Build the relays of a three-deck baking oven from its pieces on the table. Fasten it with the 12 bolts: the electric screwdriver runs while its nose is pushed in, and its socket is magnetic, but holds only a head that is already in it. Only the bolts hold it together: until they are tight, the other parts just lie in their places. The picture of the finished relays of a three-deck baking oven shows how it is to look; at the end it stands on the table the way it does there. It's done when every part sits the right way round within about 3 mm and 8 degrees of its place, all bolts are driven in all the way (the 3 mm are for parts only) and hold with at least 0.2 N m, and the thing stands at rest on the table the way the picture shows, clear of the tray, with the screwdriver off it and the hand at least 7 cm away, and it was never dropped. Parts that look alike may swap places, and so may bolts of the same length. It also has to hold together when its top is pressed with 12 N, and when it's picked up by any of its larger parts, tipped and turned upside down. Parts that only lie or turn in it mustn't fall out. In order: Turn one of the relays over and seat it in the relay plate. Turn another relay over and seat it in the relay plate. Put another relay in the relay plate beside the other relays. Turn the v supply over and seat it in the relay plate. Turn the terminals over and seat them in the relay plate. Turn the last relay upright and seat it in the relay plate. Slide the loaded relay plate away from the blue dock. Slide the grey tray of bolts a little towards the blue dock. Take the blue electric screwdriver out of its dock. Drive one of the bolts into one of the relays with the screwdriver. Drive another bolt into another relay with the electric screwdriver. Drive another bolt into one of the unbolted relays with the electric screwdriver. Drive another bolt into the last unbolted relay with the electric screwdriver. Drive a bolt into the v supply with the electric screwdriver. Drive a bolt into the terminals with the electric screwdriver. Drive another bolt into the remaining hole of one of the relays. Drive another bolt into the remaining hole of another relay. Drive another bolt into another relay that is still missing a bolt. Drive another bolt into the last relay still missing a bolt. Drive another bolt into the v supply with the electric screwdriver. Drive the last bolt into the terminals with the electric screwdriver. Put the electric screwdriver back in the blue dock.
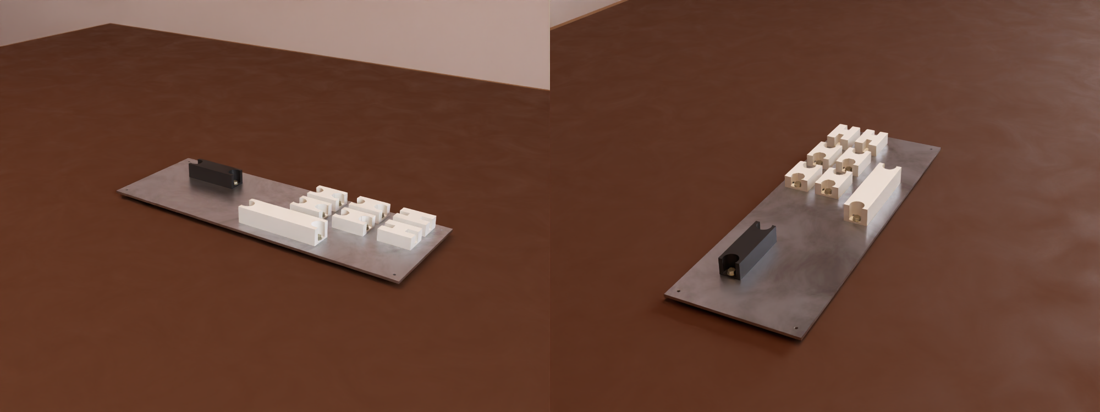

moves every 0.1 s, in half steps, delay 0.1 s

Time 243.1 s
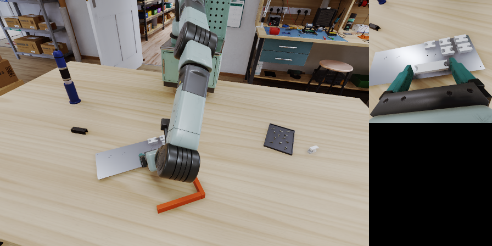C538 R482615358470564571592499540090e509538387

R482440519488504495496
R472462536480508493500
R465486549473512491491
R461504556470514487500
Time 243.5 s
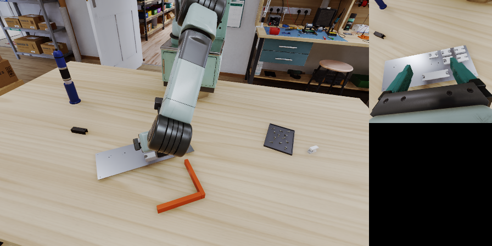C538 R478604363474571566593500537087e511515388

R459506556468516488500
R459506556466516490500
R457506555467514492497
R453506550467514492500
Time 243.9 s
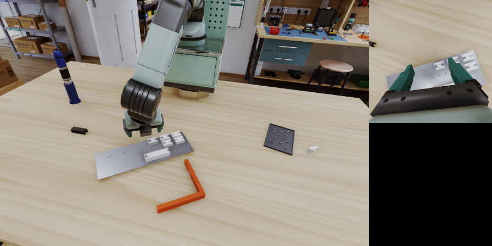C538 R469605375487586549597500526084e504494393

R451506542467514492500
R446504537465514495500
R442502532466516497500
R439502529466516497500
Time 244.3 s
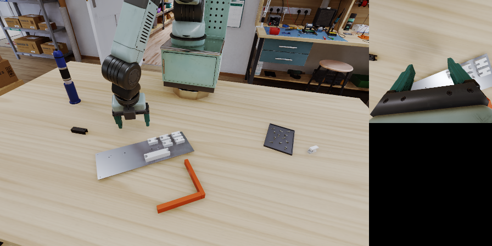C538 R458607384496596526599500515081e490481401

R436504523466514497497
R434504516466514497500
R431504512466514497500
R427502507465514499500
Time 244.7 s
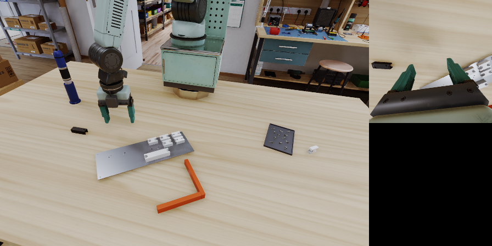C538 R444608390500600501600500504078e468475413

R422500504465514501500
R419500501466514503500
R417498497466514503500
R416498496466514503500
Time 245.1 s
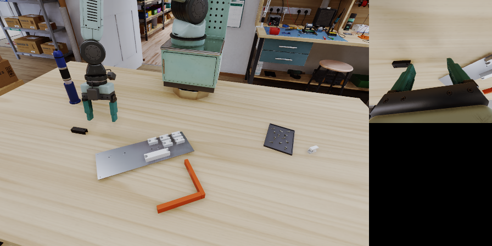C538 R427608391498597475600500493078e444476434

R414500496464516504500
R429508496470512504500
R446518500478510504500
R471518500486506502500
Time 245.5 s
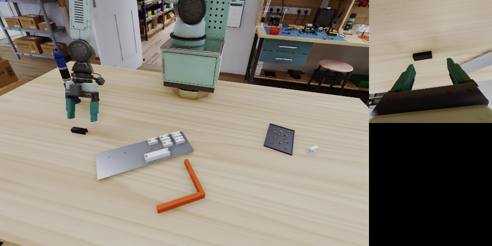C538 R410608390492588453599500483078e426487458

R487510499
hold
hold
hold
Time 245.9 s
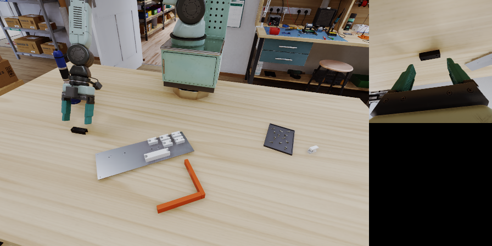C538 R406611390490585448598500480078e422493464

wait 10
R500514500
R500532500
R501538502
R501528502
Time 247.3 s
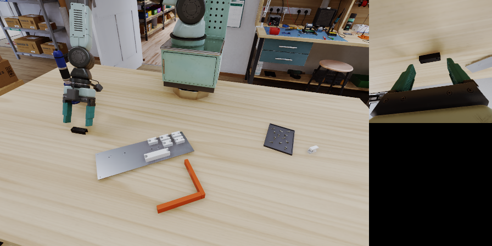C538 R406614390490585448598500480078e421496463

R500518500
R500514500
R500508500
hold
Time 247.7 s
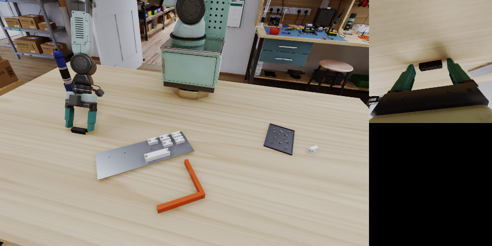C538 R406619390490585448598500481078e420500463

R500500500500500500464
hold
hold
hold
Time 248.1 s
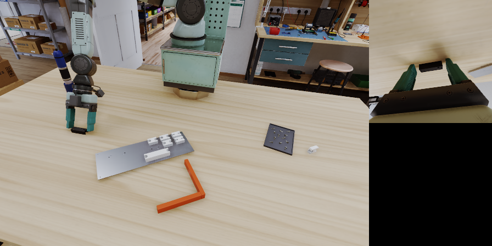C538 R406619390490585448598500481066e420501463

hold
hold
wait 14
R500490500
R500466500
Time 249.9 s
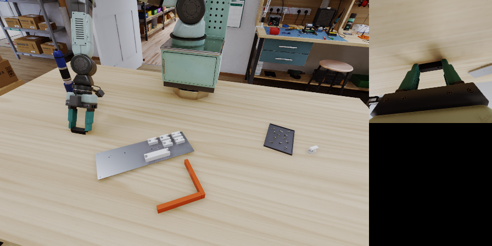C538 R406619390490585448598500481056e420501463

R500450500506498498500
R499454498518492497500
R499468496528490497500
R497478497534488495500
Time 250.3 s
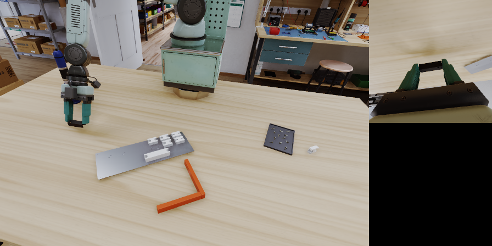C538 R406610390493589455599500484056e425490458

R495488497534488495500e568470384
R497494495536488496500
R498498494536490496500
R497500497537490498500
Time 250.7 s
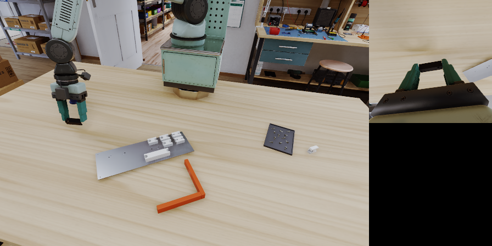C538 R405607389499598479600500493056e439483435

R498502501535488499500
R502502501535488501500
R505502503535488501500
R508502506535488501500
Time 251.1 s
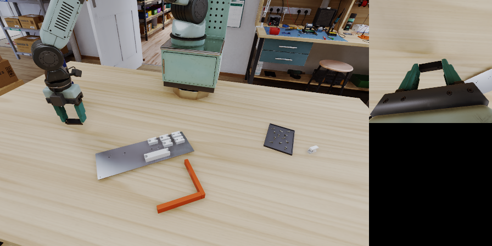C538 R406607389500600505600500501056e449487418

R513502509535488501500
R516502512536488503500
R518504514534488503500
R523504515535488505500
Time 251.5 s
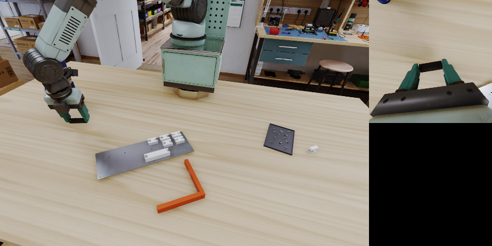C538 R408608391497595531599500510056e457495408

R524502519535490505500
R527502522536490505500
R529504523535488505500
R531504525535488507500
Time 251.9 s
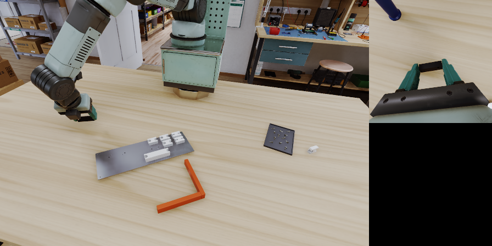C538 R414608395490583554598500518056e466502400

R532502529536488509500
R532504527533488508500
R532506527533490508500
R530512525532490510500
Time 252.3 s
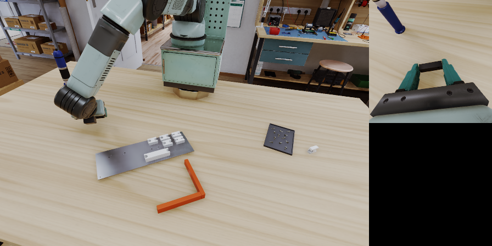C538 R421609401480566572596500527056e476510394

R526520520527490509500
R515530510
R505534503504500501500
R500532500
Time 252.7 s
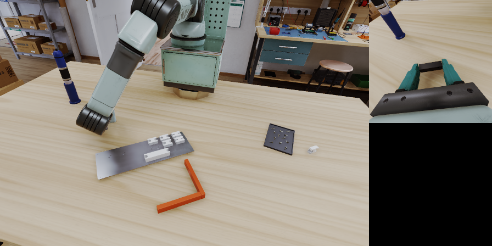C538 R425614404473553580595500532056e483520390

R500522500
R500510500
hold
hold
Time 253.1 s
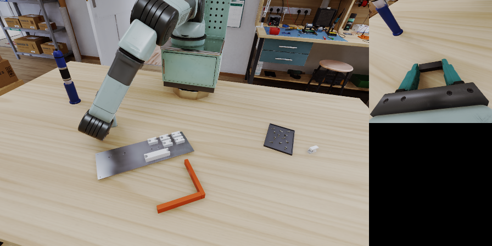C538 R425618404473553580595500532056e482525390

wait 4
R500502500
R500506500
R500510500
R500500500
hold
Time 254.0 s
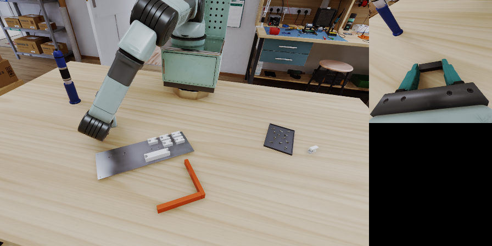C538 R425618404473552581595500532056e482525390

hold
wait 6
R500500500500500500523
hold
hold
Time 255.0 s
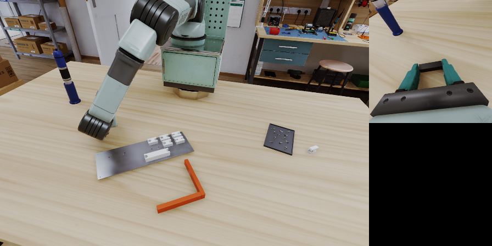C538 R425618404473553580595500532056e482525390

hold
hold
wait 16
R500498500
R500478500
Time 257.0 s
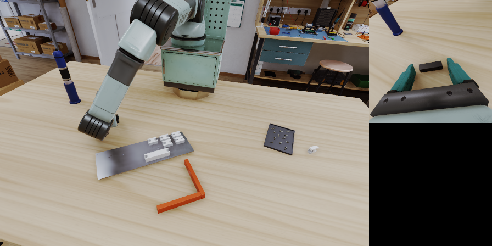C538 R425618404473553580595500532079e482525390

R500454500
R498442499493500498500
R493444498486500495500
R488460493480500493500
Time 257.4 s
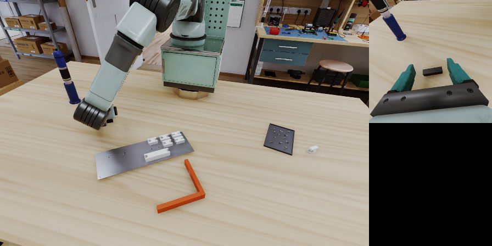C538 R425608404474556578595500532079e483516390

R485482490471500491500
R485496490466500488500
R484502488466500488500
R484506488466500488500
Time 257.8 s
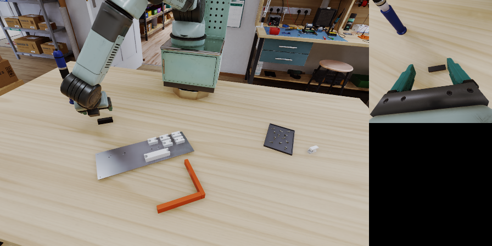C538 R421605402478574564595500532079e479501395

R484506488463500487500
R484506488463500487500
R487506489464500489500
R489506490466500488500
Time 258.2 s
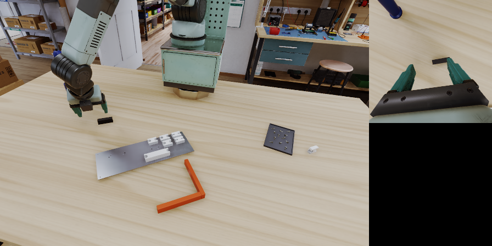C538 R418606400485588545595500532079e470491403

R490504492466500488500
R493504496464500489500
R497504497463500487500
R500504500465500486500
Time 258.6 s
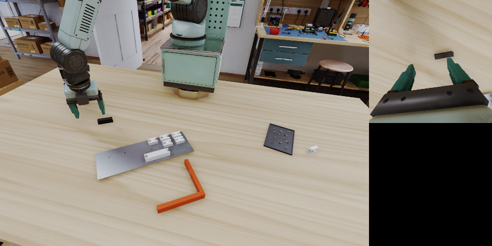C538 R416607398494598517595500532079e459483413

R502504501466500488500
R503502505464500489500
R506500507463500487500
R508500508465500486500
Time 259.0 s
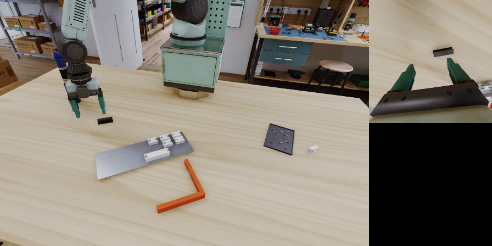C538 R417608399503600490595500532079e445478431

R511500510466500488500
R514502513466500488500
R516500514463500487500
R517498516463500487500
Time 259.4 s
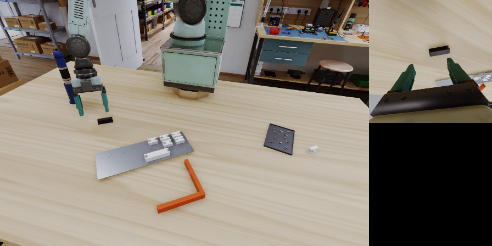C538 R419608401512593466595500532079e430481455

R516498514465500486500
R514498515465500486500
R515498517463500487500
R512506513471500491500
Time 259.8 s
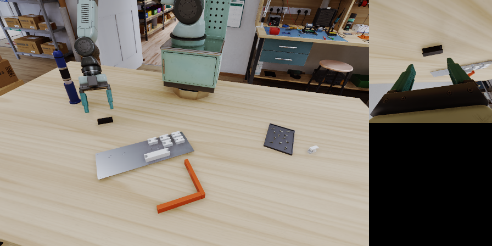C538 R423607405520580443595500532079e421495485

R509516510478502494500
R507514504486500495500
hold
hold
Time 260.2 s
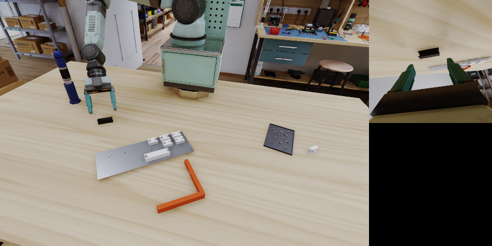C538 R425610406523569432595500532079e419510502

hold
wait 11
R499516498
R500534494500498500500
R502538493
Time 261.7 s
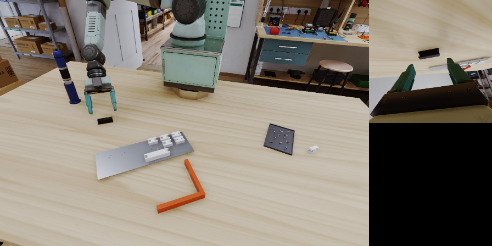C538 R424611406523570432595500532079e419511502

R501528498
R500518500
R498514501
hold
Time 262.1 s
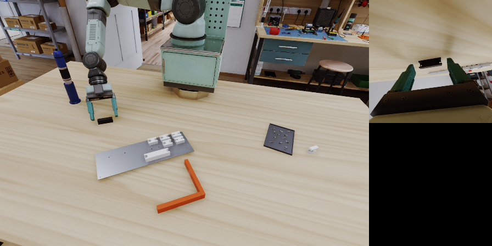C538 R425618405524570432594500533079e418517501

R500502500
R500500500500500500464
hold
hold
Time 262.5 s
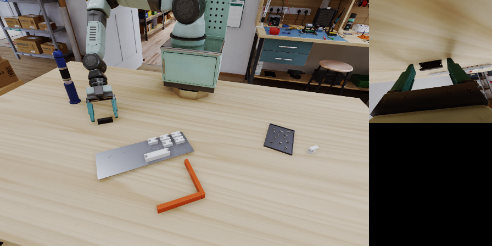C538 R425619405524570432594500533079e418518501

hold
hold
hold
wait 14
R500496500
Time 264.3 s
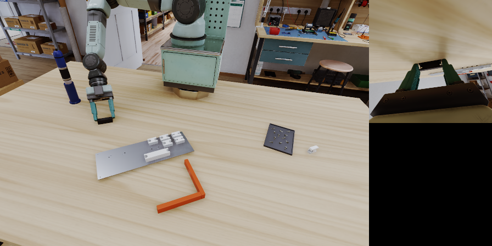C538 R425619405524569432594500533055e418518501

R502474499
R503450497502500501500
R508446485514498505500
R516454473525498508500
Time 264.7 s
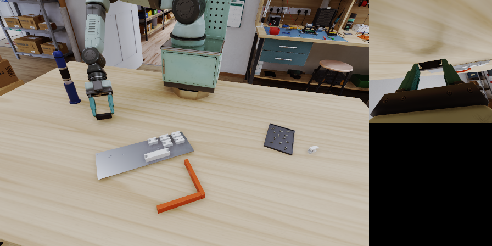C538 R425612405523571434594500533055e418513500

R519474464532498510500
R519492462536498511500
R519498462537498513500
R519498462535498514500
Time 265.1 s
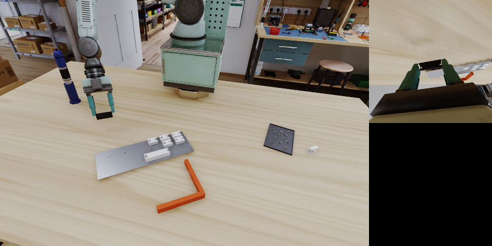C538 R429607397518587453594499535055e422490473

R519498462535498514500
R521498461537498513500
R519498462535498514500
R520500459535498515500
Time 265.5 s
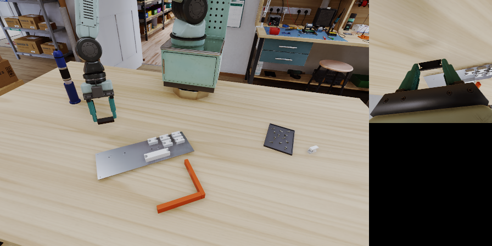C538 R433606389509597478593499535055e440477439

R521502461537498513500e618506377
R522500459537496513500
R522500459535496515500
R522502459535498515500
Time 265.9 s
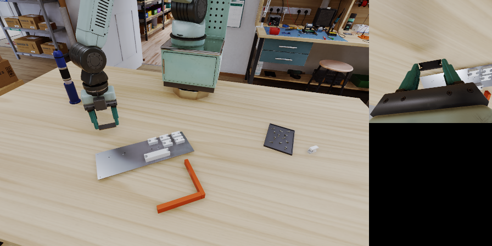C538 R438606380499600504593499537055e464478413

R521504461535498515500
R519504462535498515500
R521502461535498515500
R521502461535498514500
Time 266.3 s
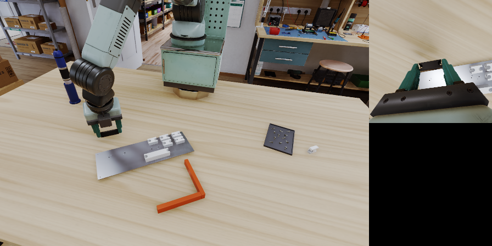C538 R442606371488595530592500538055e483489398

R520504459535498514500
R518506460535498514500
R519508462535498514500
R518514466533498514500
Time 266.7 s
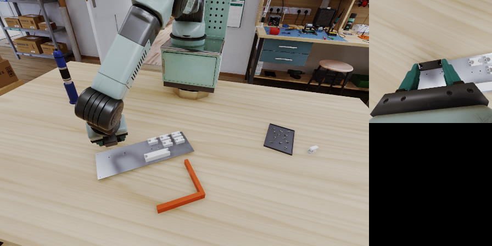C538 R447607362478582553592500539055e491508390

R513528478522498511500
R507540488512498505500
R501528496504500501500
hold
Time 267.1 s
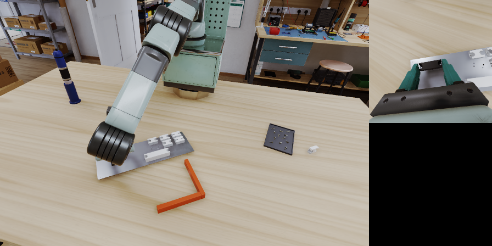C538 R449613358471572564591500541055e492531388

hold
hold
hold
hold
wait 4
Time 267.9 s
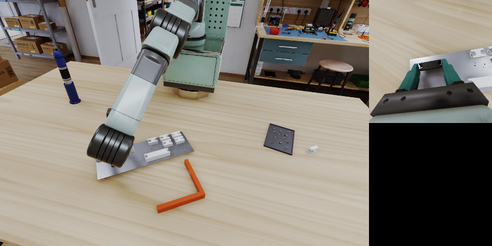C538 R449613358472572563591500540055e491533388

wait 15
R501504502
R501508504502502499500
R501510502
R499512502500502500500
R498510501
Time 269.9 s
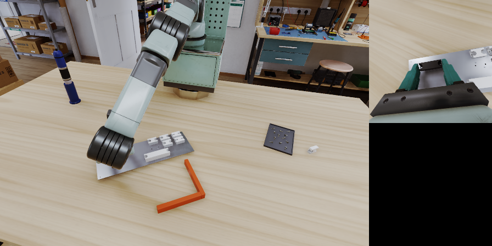C538 R449614358473571564592499540055e490535389

R500510500
R500512500
R500512500
hold
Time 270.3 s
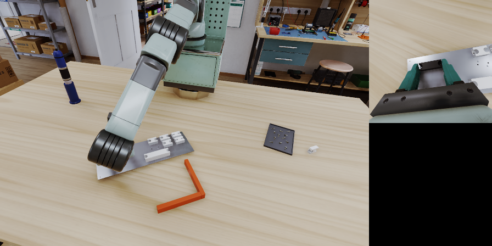C538 R449617358473572564592500539055e490537389

R500500500500500500500
hold
hold
hold
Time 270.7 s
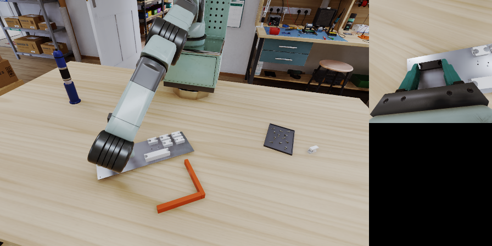C538 R449617358473571565592499539055e489538389

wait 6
R500500500500500500514
R500500500500500500510
hold
hold
hold
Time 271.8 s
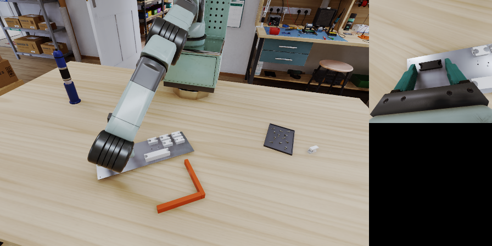C538 R449617358473571565592499539065e489538389

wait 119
R500492500
R500468500
R506446498498498499503
R523438492496494499500
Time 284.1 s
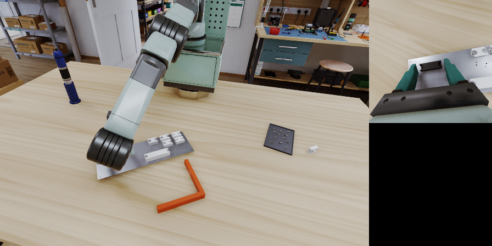C538 R449614358473571565592499539065e490534389

R545446484495490497494
R574472474493482496500
R591496467490476494490
R604504464490474494500
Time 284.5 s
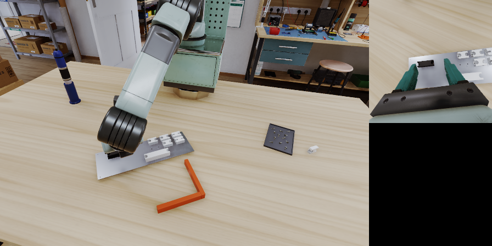C538 R459603355470575559589499546062e499519387

R602504464490476494496
R602504464490474492500
R602504464489474490496
R604504464489474490500
